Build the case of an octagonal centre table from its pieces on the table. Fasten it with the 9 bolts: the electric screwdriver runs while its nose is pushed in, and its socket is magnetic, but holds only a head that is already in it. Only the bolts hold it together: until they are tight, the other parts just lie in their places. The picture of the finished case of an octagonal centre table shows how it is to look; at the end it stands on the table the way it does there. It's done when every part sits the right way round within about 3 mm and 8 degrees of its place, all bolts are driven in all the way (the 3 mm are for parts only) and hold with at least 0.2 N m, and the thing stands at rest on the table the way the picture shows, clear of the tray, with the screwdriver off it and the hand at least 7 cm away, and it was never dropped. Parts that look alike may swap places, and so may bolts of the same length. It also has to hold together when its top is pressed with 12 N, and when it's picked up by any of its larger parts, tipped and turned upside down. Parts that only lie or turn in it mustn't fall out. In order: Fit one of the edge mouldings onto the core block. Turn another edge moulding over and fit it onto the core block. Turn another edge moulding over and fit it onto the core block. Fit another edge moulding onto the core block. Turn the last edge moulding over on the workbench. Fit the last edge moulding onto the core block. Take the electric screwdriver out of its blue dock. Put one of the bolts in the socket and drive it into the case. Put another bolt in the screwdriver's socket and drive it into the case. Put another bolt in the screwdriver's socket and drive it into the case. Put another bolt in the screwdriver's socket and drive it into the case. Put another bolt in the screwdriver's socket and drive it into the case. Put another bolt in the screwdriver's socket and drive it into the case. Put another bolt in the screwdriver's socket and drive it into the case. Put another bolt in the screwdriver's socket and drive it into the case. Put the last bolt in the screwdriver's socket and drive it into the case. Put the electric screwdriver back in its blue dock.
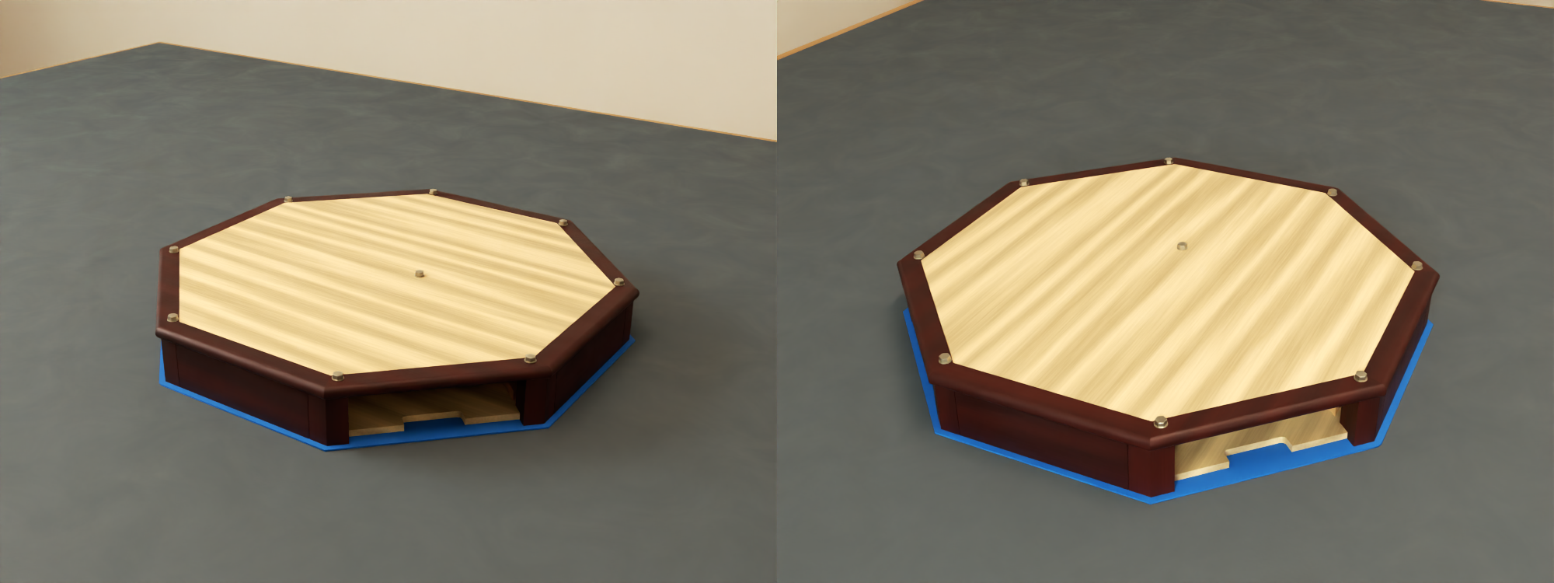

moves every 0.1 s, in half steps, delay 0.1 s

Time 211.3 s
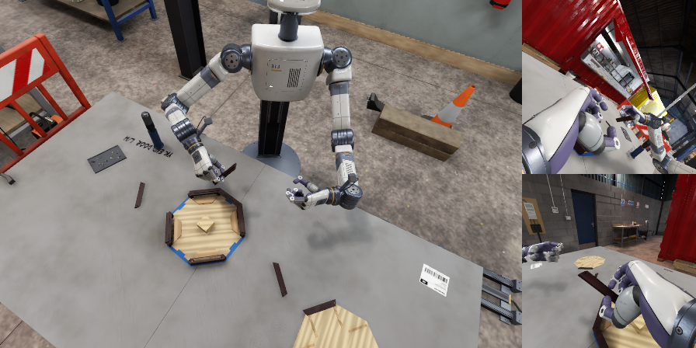C557 R471709375566572481507469405007t518531607i518561608m506545563r490543556l478542551e410720476 L529697363417501556555517582020t516477606i517428607m506456574r490460566l479461560e597722434

R430552490489474531500
R429550492489472531500
R430550494490472529500
R431552496490472529500
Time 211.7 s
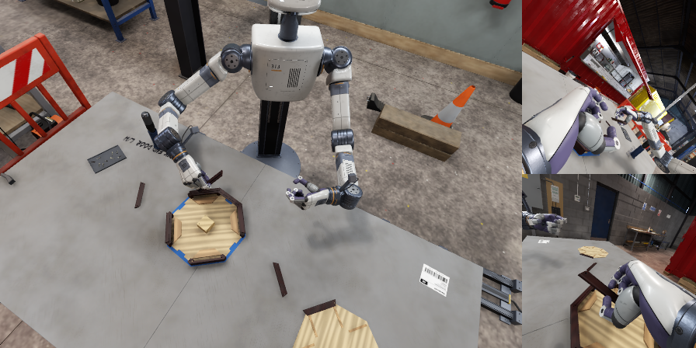C557 R457720373554583486530466411007t518531607i518561608m506545563r490543556l478542551e407717477 L529697363417501556555517582020t516477606i517428607m506456574r490460566l479461560e597722434

R431552496490474529500
R431552493489474531500
R431552493489474531500
R432552494489472531500
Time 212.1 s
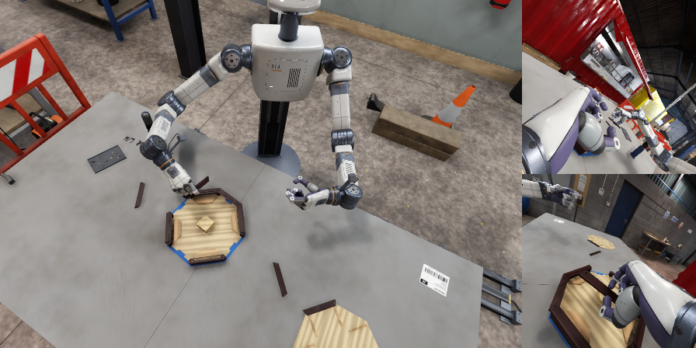C557 R442730372538592489552468421007t518531607i518561608m506545563r490543556l478542551e407716475 L529697363417501556555517582020t516477606i517428607m506456574r490460566l479461560e597722434

R437554494490472529500
R441554495490474529500
R444560494490474529500
R448564495490474529500
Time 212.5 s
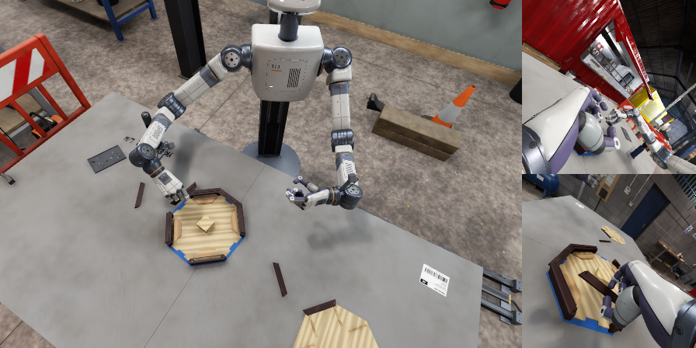C557 R429741371522597488571476434007t518531607i518561608m506545563r490543556l478542551e408715471 L529697363417501556555517582020t516477606i517428607m506456574r490460566l479461560e597722434

R462560496493480522500
R478550497496488514500
R491530499
R497512501
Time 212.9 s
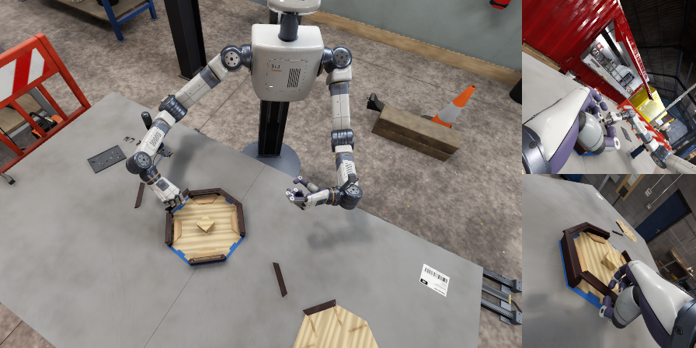C557 R422752370511598485582483445007t518531607i518561608m506545563r490543556l478542551e410715467 L529697363417501556555517582020t516477606i517428607m506456574r490460566l479461560e597722434

hold
hold
Rt498502499
hold
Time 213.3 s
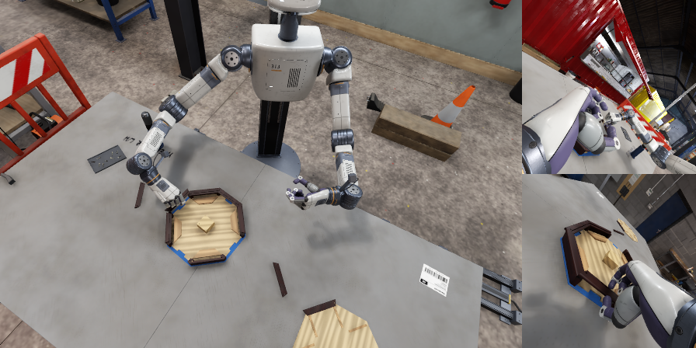C557 R422753371510598485582483445007t518531607i518561608m506545563r490543556l478542551e410716467 L529697363417501556555517582020t516477606i517428607m506456574r490460566l479461560e597722434

hold
hold
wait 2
Rt500502499
hold
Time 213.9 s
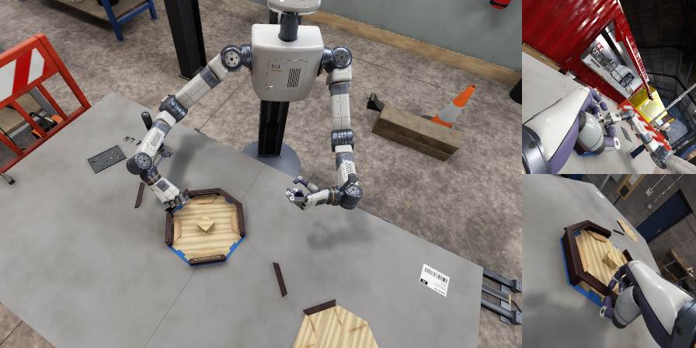C557 R422753371510598485582483445007t517531607i518561608m506545563r490543556l478542551e410716468 L529697363417501556555517582020t516477606i517428607m506456574r490460566l479461560e597722434

hold
hold
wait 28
R501506498501502503500
R503514499503504507500
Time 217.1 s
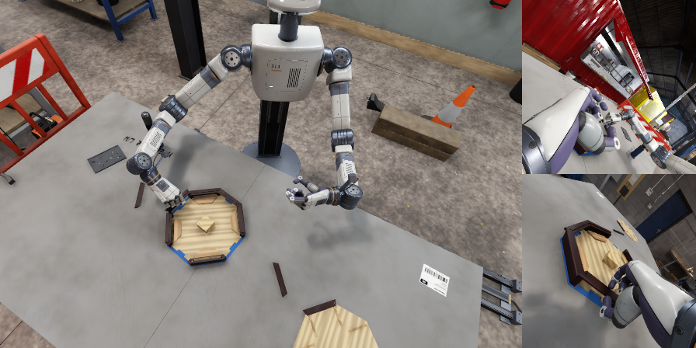C557 R422753371510598485582483445007t517530607i518561608m506545563r490543556l478542551e410716468 L529697363417501556555517582020t516477606i517428607m506456574r490460566l479461560e597722434

R504516498504506508500
R504516498504504508500
R504510498504504505500
R503506499
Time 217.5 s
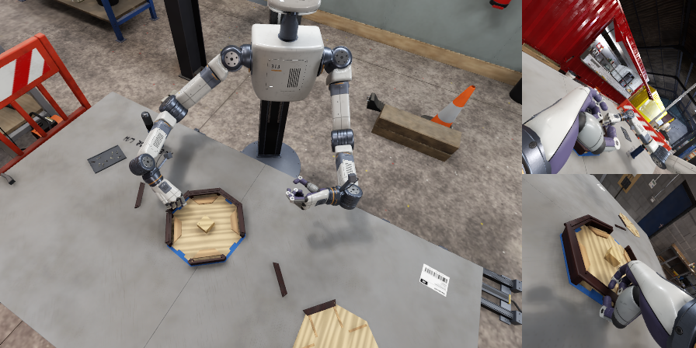C557 R423756370505599487580488442007t517530607i518561608m506545563r490543556l478542551e410716468 L529697363417501556555517582020t516477606i517428607m506456574r490460566l479461560e597722434

R503502499
R501502498
hold
hold
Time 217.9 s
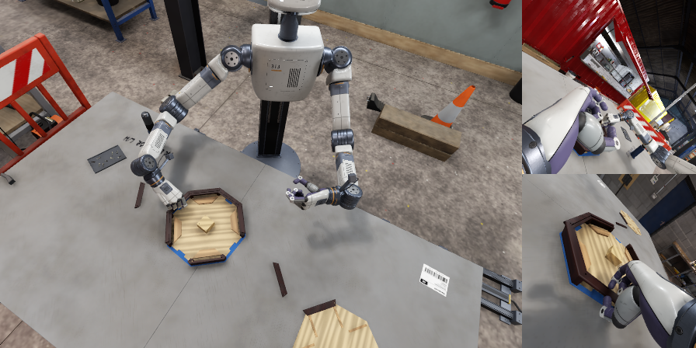C557 R423757370504599488580490441008t517530607i518561608m506545563r490543556l478542551e411716467 L529697363417501556555517582020t516477606i517428607m506456574r490460566l479461560e597722434

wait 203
Ri501494497
Rt500501499i501497498
Rt500499500i500501500
Rt500497500i500503500
Rt499495500i499504500
